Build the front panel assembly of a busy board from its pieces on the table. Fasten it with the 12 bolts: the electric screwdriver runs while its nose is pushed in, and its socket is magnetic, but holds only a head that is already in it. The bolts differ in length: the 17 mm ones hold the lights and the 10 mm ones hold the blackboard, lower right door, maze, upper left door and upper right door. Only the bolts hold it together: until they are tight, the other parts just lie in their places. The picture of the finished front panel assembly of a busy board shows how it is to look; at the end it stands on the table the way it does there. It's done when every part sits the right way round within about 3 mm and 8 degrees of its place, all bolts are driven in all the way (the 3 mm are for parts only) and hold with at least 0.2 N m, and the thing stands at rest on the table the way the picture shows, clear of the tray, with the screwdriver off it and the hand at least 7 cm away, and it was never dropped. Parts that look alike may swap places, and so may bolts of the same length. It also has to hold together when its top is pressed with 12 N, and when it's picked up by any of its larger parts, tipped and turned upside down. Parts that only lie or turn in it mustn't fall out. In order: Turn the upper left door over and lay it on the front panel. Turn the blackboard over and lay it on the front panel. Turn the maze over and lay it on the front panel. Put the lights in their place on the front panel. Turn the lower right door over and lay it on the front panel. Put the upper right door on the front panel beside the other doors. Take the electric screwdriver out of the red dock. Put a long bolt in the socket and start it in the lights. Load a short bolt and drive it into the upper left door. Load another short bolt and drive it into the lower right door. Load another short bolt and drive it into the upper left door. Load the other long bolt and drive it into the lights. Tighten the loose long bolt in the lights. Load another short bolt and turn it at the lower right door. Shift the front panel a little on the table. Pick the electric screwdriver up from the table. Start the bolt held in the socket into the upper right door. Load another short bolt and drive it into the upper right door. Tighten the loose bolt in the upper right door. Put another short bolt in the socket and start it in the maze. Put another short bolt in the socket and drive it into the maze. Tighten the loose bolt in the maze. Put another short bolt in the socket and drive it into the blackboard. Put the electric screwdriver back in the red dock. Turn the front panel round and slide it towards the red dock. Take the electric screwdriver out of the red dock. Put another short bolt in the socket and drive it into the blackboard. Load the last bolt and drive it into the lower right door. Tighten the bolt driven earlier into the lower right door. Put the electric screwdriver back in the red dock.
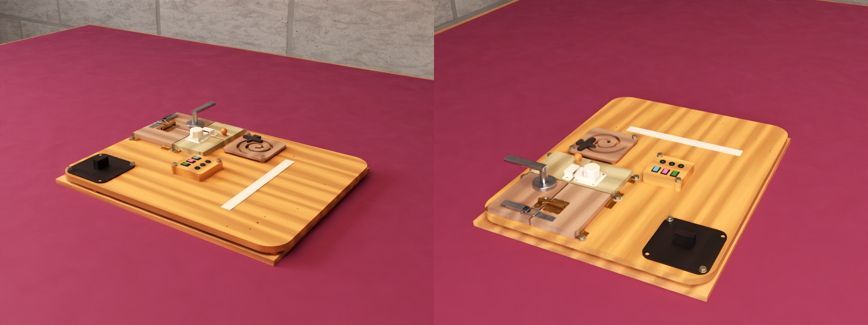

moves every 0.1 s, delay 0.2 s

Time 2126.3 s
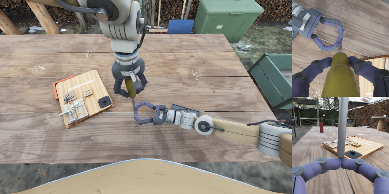C557 R485624311402501520520500598000t500493629i500507630e595592269 L486589311499600497408498460022t500519646i500481646e437502297 E500557

Rt500503498i500498500 L498499499
hold
L498499500
Ri500497499
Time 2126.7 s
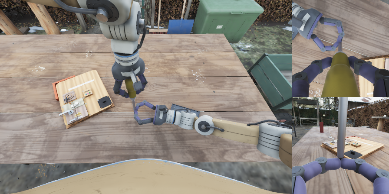C557 R485624311402501520520500598000t500493629i500507630e595592269 L486589311499600497408498460022t500519646i500481646e437502297 E500557

Rt500505496i500496498 L500499499
Ri500495498
Rt500506496i500494497
hold
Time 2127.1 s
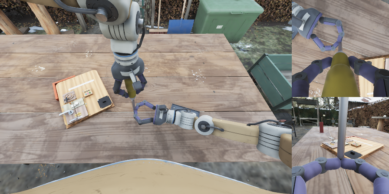C557 R485624312402501520520500598000t500493629i500507630e595592269 L486589311499600497408498460022t500519646i500481646e437502297 E500557

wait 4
Li500543471
L499498498500504500500
L499498498500511500500
L499498498500515500500e501495497
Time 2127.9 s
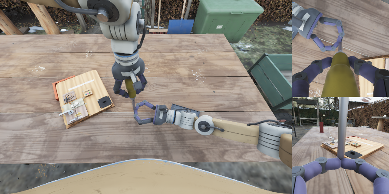C557 R485624311402501520520500598000t500493629i500507630e595592269 L486589311499600497408498460022t500519646i500481646e437502297 E500557

L499498498500517499500
L499498499500518499500
L499498499500518500500
L499499499500518500500
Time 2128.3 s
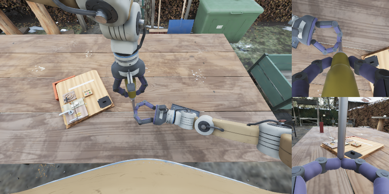C557 R485624311402501520520500598000t500493629i500507630e595592269 L486589311498600498402498483022t500520646i500481646e437500296 E500557

L499499498500518500500
L499498498500518500500
L499498498500518500500
Ri500494498 L499498499500517500500
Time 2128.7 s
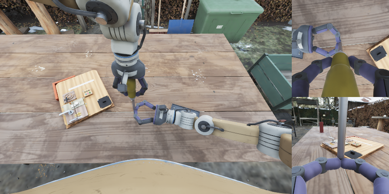C557 R485624311402501520520500598000t500493629i500507630e595592269 L486589311498600498401498510022t500520646i500481646e438499295 E500557

L500498499500517500500e503495497
L500498499500518500500
L499498499500517500500
L499498499500517499500
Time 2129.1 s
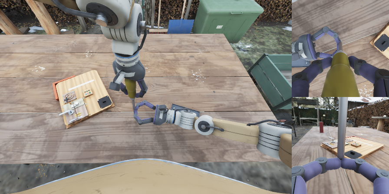C557 R485624312402501520520500598000t500493629i500507630e595592269 L486589311497600499407498536022t500520646i500481646e439498294 E500557

Ri500494497 L498498499500518499500
L498498499500518500500
L499498499500518500500
L500498498500517499500
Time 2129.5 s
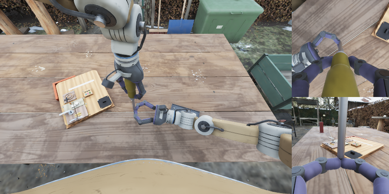C557 R485624312402501520520500598000t500493629i500507630e595592269 L486589312497600499420498560022t500520646i500481646e439496294 E500557

L499498498500517499500
L499498498501511500500i500543472
L499499498501497500500e503499498
L500499499500486500500
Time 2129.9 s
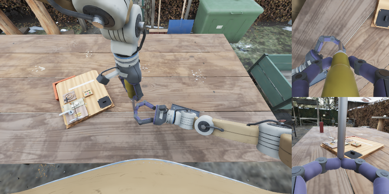C557 R485624312402501520520500598000t500493629i500507630e595592269 L486589311498600500437499578022t500520646i500481646e439495293 E500557

L500498499500482499500
L500498499500481499500
L499499499500482500500
L500498500500482500500
